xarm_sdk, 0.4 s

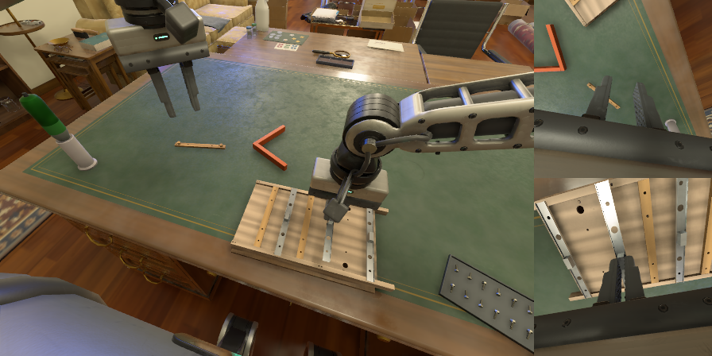R 365 -34 85, 0 0 -100, -2 100 0, 7. L 387 253 257, 0 0 -100, -71 71 0, 30. Base. Head 17 50. Camera 114 23 461, 61 19 -77, 29 -96 0
right.set_servo_cartesian([365.4, -33.8, 84.6, 179.9, 0.0, -178.6])
right.set_gripper_position(51)
left.set_servo_cartesian([386.9, 253.3, 257.2, -179.8, 0.0, -135.2])
left.set_gripper_position(230)
base.move(0.0, 0.0, 0.0)
head.move(17.1, 50.0)

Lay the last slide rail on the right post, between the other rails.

right.set_servo_cartesian([365.4, -34.4, 82.2, 179.8, 0.1, -178.7])
right.set_gripper_position(0)
left.set_servo_cartesian([386.9, 253.2, 257.4, -179.8, 0.0, -135.2])
base.move(-0.1, 0.0, 0.0)
head.move(17.0, 50.0)
